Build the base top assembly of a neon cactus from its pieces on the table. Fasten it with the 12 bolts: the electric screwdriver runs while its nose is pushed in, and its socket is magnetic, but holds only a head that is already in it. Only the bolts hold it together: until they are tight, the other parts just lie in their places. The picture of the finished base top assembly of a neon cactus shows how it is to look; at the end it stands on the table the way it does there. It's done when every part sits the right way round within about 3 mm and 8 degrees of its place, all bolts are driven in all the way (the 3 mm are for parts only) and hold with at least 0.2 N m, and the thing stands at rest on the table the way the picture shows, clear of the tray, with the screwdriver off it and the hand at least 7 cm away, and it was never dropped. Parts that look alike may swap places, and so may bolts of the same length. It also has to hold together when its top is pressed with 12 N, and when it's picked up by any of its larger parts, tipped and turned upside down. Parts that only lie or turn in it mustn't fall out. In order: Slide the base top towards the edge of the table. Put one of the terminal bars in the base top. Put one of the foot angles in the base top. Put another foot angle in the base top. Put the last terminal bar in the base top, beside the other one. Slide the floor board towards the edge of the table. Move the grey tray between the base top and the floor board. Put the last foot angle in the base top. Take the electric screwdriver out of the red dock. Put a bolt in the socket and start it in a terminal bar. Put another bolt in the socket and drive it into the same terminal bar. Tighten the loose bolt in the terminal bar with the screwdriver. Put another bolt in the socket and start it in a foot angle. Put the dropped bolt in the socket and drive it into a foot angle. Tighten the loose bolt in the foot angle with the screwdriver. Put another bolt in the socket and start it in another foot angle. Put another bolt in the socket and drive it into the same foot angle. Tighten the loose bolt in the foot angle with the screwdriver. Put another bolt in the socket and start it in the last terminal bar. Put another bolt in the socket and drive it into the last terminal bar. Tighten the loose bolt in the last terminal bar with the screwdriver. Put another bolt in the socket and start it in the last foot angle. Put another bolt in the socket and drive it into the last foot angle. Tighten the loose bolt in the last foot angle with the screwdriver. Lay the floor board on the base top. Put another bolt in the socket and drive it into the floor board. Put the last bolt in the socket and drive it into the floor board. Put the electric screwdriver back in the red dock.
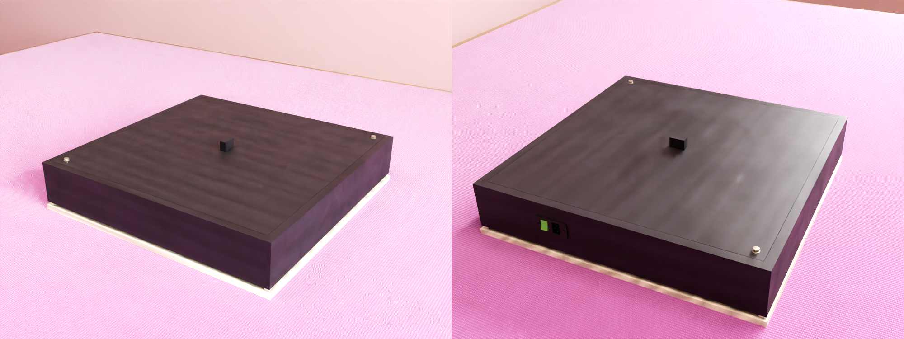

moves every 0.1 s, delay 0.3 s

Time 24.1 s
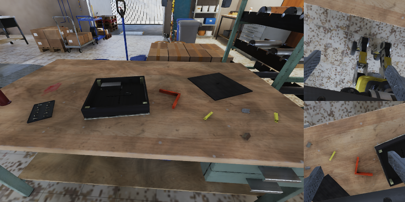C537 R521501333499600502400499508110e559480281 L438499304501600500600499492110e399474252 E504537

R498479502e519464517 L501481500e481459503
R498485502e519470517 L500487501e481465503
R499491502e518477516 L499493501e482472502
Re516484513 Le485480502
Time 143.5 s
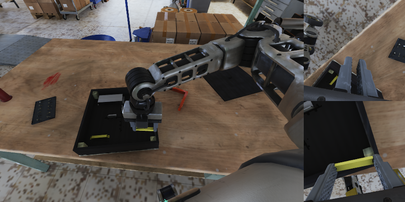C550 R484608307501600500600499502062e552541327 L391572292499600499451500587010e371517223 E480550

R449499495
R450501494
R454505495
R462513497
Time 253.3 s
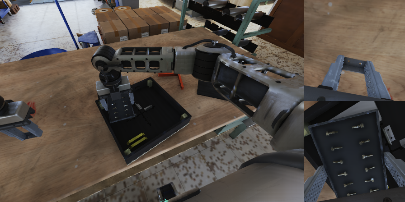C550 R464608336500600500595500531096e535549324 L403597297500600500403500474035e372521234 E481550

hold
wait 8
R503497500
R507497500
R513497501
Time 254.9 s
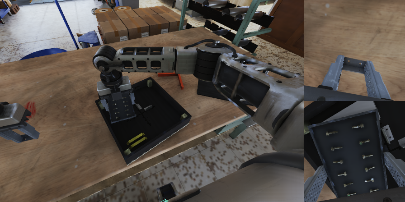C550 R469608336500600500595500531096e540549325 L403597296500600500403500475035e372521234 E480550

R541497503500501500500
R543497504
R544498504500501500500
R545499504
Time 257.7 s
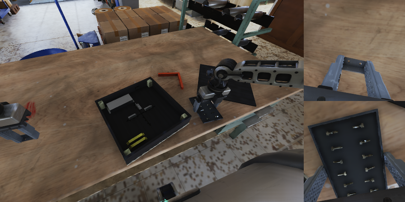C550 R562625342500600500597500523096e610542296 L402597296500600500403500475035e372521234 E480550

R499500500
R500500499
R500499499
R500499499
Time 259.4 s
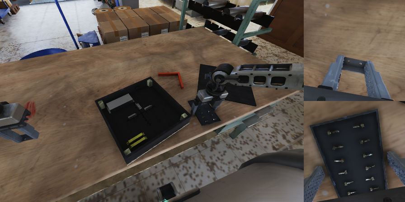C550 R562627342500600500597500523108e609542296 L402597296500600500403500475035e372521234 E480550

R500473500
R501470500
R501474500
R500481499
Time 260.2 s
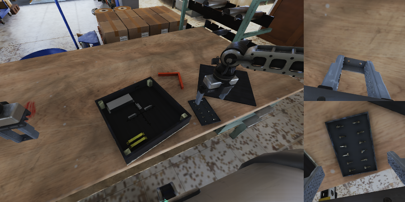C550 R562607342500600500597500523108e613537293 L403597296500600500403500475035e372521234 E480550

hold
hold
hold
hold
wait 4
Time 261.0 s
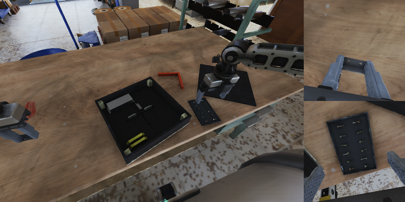C550 R562607342500600500597500523108e613537293 L403597296500600500403500475035e372521234 E480550

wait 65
R502500498 L501500502 B500500492
R509500495500502500500 L505500507500502500500 B500500477
R520501490500505500500 L512500516500505500500 B500500459
R526501486500507500500 L518500522500507500500 B500500445
R526500485500507500500 L518500521500506500500 B500500436
R521500487500505500500 L514500516500505500500 B500500433
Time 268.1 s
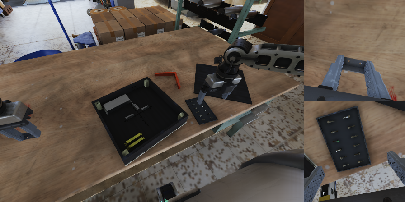C550 R568607339500600500598500519108e613536292 L406597301500600500402500479035e373521235 E481550

R512500492500503500500 L509499510 B500500436
R502500498 L502500502 B500500445
R492500505500498500500 L494500494500498500500 B500500458
R483499511500495500500 L487500486500496500500 B500500475
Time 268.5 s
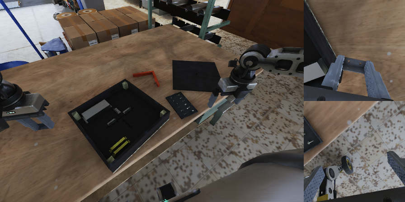C550 R575607335500600500599500512108e617532284 L411597307500600500401500485035e376520244 E480550

R475499515500494500500 L483500480501494500500
R473500515500493500500 L482501478500494500500
R478500512500495500500 L486500482500495500500e494500478
R488500507500497500500 L492500489500497500500
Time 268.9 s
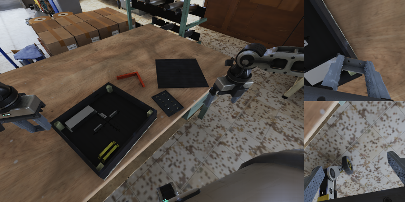C550 R569607339500600500598500518108e616535287 L407597301500600500402500480035e374521240 E480550

R495500503
hold
L500500500
hold
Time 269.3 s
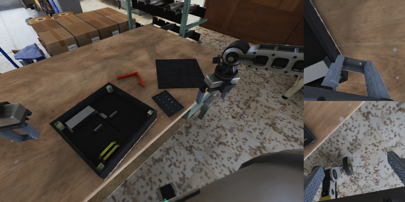C550 R562608342500600500597500523108e613537293 L403597296500600500403500475035e372522234 E480550

L500500499500499500500
hold
L500500500500500500500
L500500501500501500500 E510500
E533497
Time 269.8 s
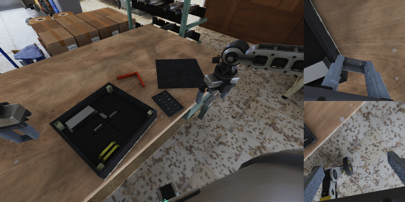C550 R562608342500600500597500523108e613537293 L403597296500600500403500474035e372522234 E480550

L500500500 E559495
E572493
E563494
hold
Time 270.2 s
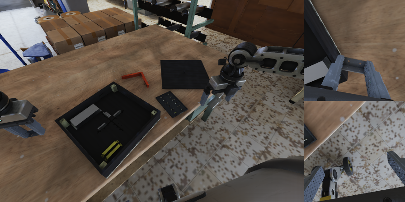C549 R574608335500600500599500513108e618537280 L410597306500600500401500486035e373522247 E487549

hold
hold
hold
hold
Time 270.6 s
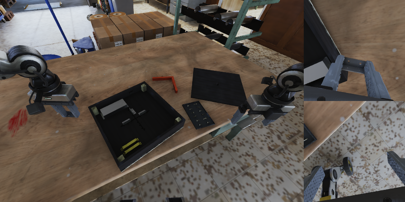C548 R593608316500600500600500491108e625538253 L427598323500600500400500507035e379522273 E499548

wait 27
R499500501 L501499500
R494499506500498500500 L506498501500502500500
R487497512500496500491 L512496501500506500500
R477496520500494500500 L517497502500515500500
R469495527500492500494 L519498502500524500500
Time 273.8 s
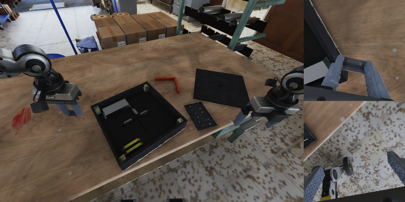C548 R593608316500600500600500492108e625538253 L429597323500600500400500508035e379522275 E499548

R463495532500491500500 L518501502500530500500
R462495534500491500493 L517503501500533500500
R463494534500490500500 L516503501500534500500e509498512
R464493533500490500493 L516502502500534500500
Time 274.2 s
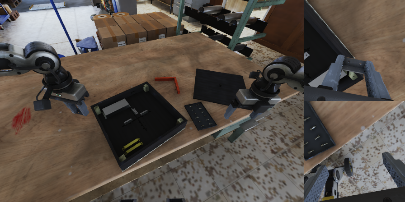C548 R579606329500600500600500504085e620542267 L437597324500600500411500545035e383521280 E499548

R464492533501490500500 L517503502500534500500
R465494532501491500497 L517504501500534500500
R471502527500493500500 L517503501500535500500
R479512519500495499500 L518502501500535500500e512498512
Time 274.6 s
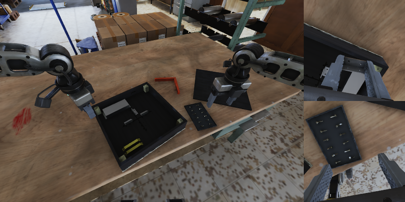C548 R565604342500600500599500517078e608545284 L443599324500600500438500579035e387522285 E499548

R488516510 L517503502500534500500
R496515504 L517503502500534500500
R500509501 L517503502500534500500
R500503500 L516502503500535500500
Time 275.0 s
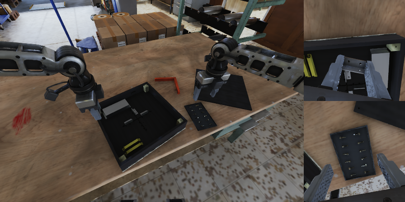C548 R556607350501600500597500525076e598547293 L450600325500600500485500599035e392521290 E499548

L516502502500535500500
L516503502500534500500e513500510
L516503502500534500500
L516503502500535500500
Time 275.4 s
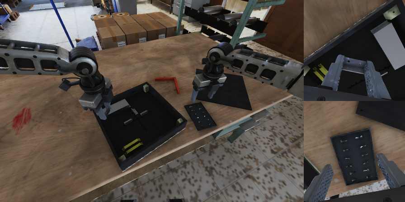C548 R556609351501600500597499525076e598548293 L458601325500600500536500593035e397523294 E499548

L517503501500535500500
L517503501500534500500
L517503502500534500500
L517503502500535500500e515500508
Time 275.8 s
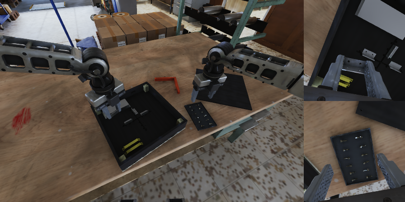C548 R556609351501600500597499525076e598548293 L465602326500600500577500564035e403523298 E499548

Re501498500 L517503501500535500500
L516502501500534500500
L516503502500534500500
L517504503500535500500
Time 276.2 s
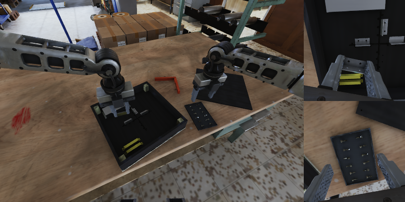C548 R556608350500600500597500525076e598547293 L472602327500600500598500518035e409523302 E499548

L518503503500535500500
L517502501500534500500
L516502501500534500500
L516503503500534500500
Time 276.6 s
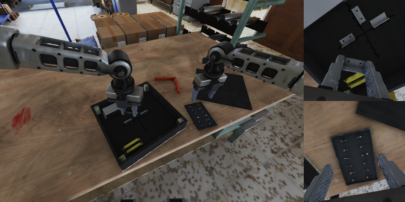C548 R556609351501600500597499525076e598547293 L479604327500600500595500468035e415525305 E499548

L518506503500531500500
L518511502500526500500
L514521501500516499500
L509530500500508499500
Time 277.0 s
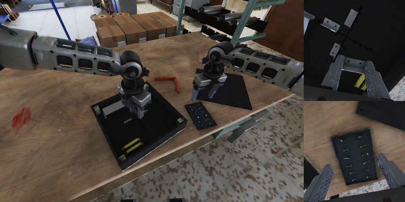C548 R556609351501600500597499525076e598547293 L487606328499600500565500424035e422527307 E499548

L505528500
L502520500
L500510500
hold
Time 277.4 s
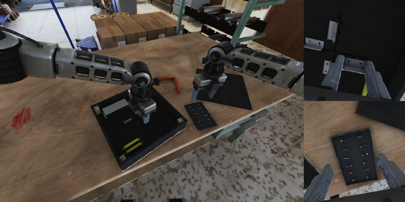C548 R556609351501600500597499525076e598547293 L491616328500600499556499417035e427534309 E499548

L500500500
hold
hold
hold
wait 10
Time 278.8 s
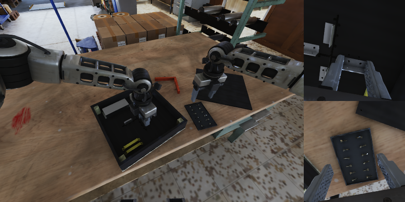C548 R556609351500600500597499525076e598547293 L491619328500600500556500417035e427535309 E499548

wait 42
L500502500
L500504499500501501500
L500508499
L500510500
L500511501
L499509501
L499507500
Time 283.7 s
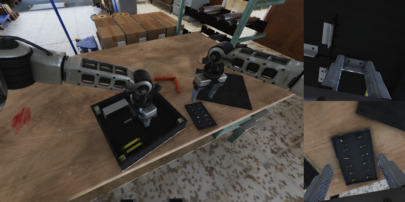C548 R556609351500600500597499525076e598547293 L491621328499600500555500417035e428537309 E499548

L500505500
L500504500
hold
L500503500
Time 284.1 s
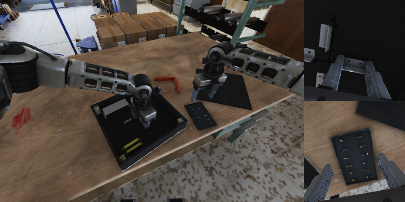C548 R556609351501600500597499525076e598547293 L491625328499600500555500417035e429539309 E499548

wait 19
L500502500
L499501500
hold
L500500500499500501514e503496501
L500500500499500501511
hold
hold
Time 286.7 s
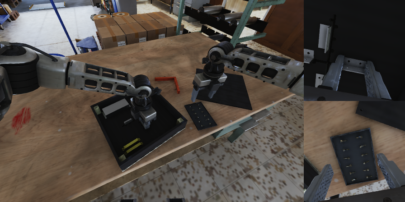C548 R556609351501600500597499525076e598547293 L491625328499600500555500417035e429538309 E499548

hold
L500497500
L500491500500499500500
L499481500500497500500
L499472500500494500500
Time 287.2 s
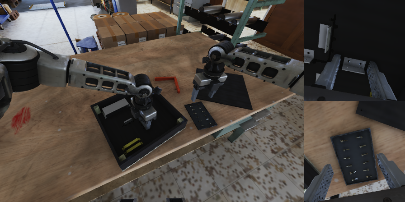C548 R556608351500600500597500525076e598547293 L491624328499600499555500417046e430537309 E499548

L497462498501489500500
L494456496500484500503
L493452497500481500500
L493452499500480500500
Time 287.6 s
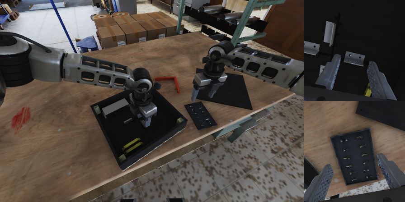C548 R556608351500600500597500524076e598547293 L490615328499600499561500421046e427531309 E499548

L490454498500480500500
L484458496500480500500
L473469492499480500500e474479486
L463481489499480500500
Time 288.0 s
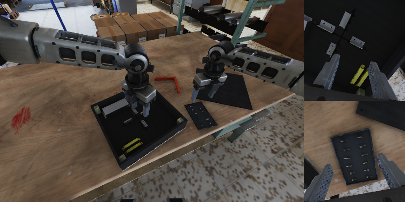C548 R556608351500600500597500525076e598547293 L487595327499600500580501440049e420520306 E499548

L457489487500480500500
L454493486500480501500
L453492486500480501500
L452491487500479500503
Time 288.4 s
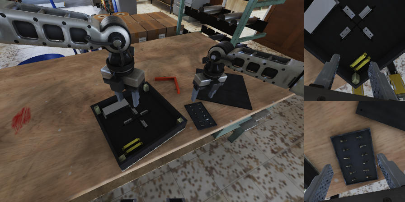C548 R556609351500600500597500525076e598547293 L474583324500600499594500467049e406514299 E499548

L451492488499480500500e462500464
L450493488499480500500
L451493488500480501500
L451493487500480501500
